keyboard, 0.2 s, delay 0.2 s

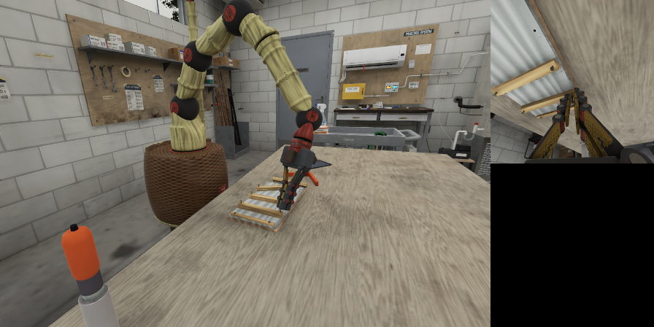R 108 327 624, -33 89 -30, 65 -2 -76, 6. Base. Camera 1141, -1 29 96, 100 3 0

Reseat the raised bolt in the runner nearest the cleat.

> x1
